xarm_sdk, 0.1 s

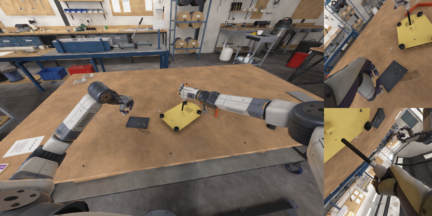R 763 13 207, 94 35 -4, -35 93 -11, 0, tips 35 64 103, 20 38 67, 5 37 68, -9 32 63, -22 31 61. L 540 300 142, 0 0 -100, -98 17 0, 3, tips 17 -33 106, 18 -60 108, 6 -43 74, -10 -41 66, -21 -39 60. Base. Head 12 42. Camera 133 17 582, 73 15 -67, 20 -98 0
right.set_servo_cartesian([763.2, 12.9, 206.7, -108.4, 83.2, -87.8])
right.set_gripper_position(0)
right.move_thumb(35.3, 64.1, 102.8)
right.move_index(20.2, 37.9, 67.4)
right.move_middle(5.3, 36.7, 67.7)
right.move_ring(-9.3, 32.4, 63.5)
right.move_little(-21.7, 30.6, 61.1)
left.set_servo_cartesian([539.7, 300.4, 142.3, 179.8, 0.0, -100.0])
left.set_gripper_position(31)
left.move_thumb(17.4, -33.3, 106.3)
left.move_index(18.1, -60.4, 108.1)
left.move_middle(6.5, -43.3, 74.2)
left.move_ring(-9.6, -40.6, 65.9)
left.move_little(-21.4, -39.4, 60.0)
base.move(0.0, 0.0, 0.0)
head.move(11.8, 41.9)

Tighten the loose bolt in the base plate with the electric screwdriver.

right.set_servo_cartesian([766.0, 9.2, 199.6, -110.6, 83.2, -90.5])
right.move_thumb(34.7, 65.6, 102.0)
right.move_index(21.3, 47.0, 56.6)
right.move_middle(5.3, 44.8, 56.7)
right.move_ring(-11.1, 42.8, 51.8)
right.move_little(-21.7, 39.8, 45.5)
left.set_servo_cartesian([539.5, 300.3, 142.4, 179.8, -0.1, -100.0])
left.move_thumb(17.3, -33.4, 106.2)
left.move_index(18.0, -60.1, 108.0)
left.move_middle(6.4, -43.5, 73.9)
left.move_ring(-9.6, -40.6, 66.0)
left.move_little(-21.2, -39.4, 59.5)
base.move(0.0, 0.1, 0.0)
head.move(11.7, 41.9)
